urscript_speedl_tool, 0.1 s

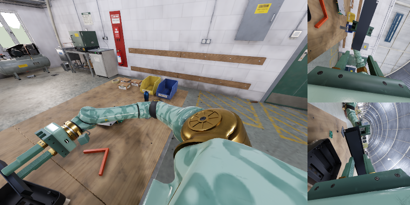R -348 293 116, -44 5 -90, 6 -99 -9, 28. L -322 289 5, 45 0 89, 0 -100 0, 54. Base. Head -63 35. Camera 560, 0 57 82, 100 0 0

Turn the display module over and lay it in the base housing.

speedl(in_tool([-0.007, 0.013, 0.026, -0.12, -0.05, 0.21]), a=5) # right
rq_move(254) # right
speedl(in_tool([0.002, 0.002, 0.013, 0.01, -0.04, 0.00]), a=5) # left
rq_move(130) # left
set_base([0.000, 0.000, 0.00])
set_head([0.00, 0.00])
